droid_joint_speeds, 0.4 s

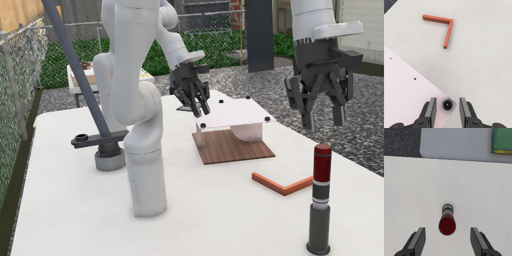R joints -57 12 -20 100 16 61 -56, 351 -638 285, 2 -22 -97, -100 -6 0, 60. L joints 59 20 -7 117 10 15 -9, 283 -126 187, 22 -44 -87, -90 -44 0, 32. Camera -79 -1207 510, 28 91 -32, 95 -31 -6

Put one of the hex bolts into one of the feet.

[0.00, 0.00, 0.00, 0.00, 0.00, 0.00, 0.00, 0.29, -0.02, -0.01, 0.00, 0.02, -0.02, 0.00, -0.01, 0.89]
